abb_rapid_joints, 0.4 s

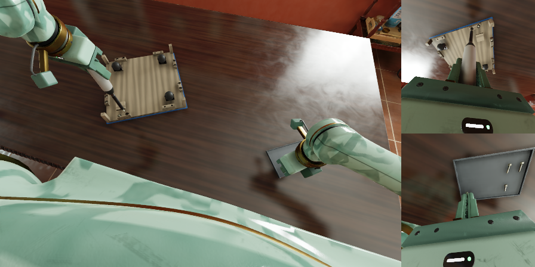R joints 51 49 -75 124 88 -108 -114, 345 -194 794, 0 0 -100, 63 -78 0, 3. L joints 49 91 -42 135 102 -90 74, 388 373 981, 31 0 -95, -1 100 0, 30. Torso joints 307. Base. Camera 137 18 1321, 42 13 -90, 29 -96 0
T_ROB_R: MoveAbsJ [51.1,49.2,-74.5,124.3,88.0,-107.8,-113.5], vmax, fine, tool0;
T_ROB_R: g_MoveTo 2.6;
T_ROB_L: MoveAbsJ [48.7,91.0,-42.3,135.3,102.3,-90.1,73.6], vmax, fine, tool0;
T_ROB_L: g_MoveTo 29.6;
Set_torso [307.1];
Set_base [0.0,0.0,0.0];

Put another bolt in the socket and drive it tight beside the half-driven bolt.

T_ROB_R: g_MoveTo 5.5;
T_ROB_L: MoveAbsJ [47.6,90.7,-43.2,135.3,100.1,-88.5,73.5], vmax, fine, tool0;
T_ROB_L: g_MoveTo 0.0;
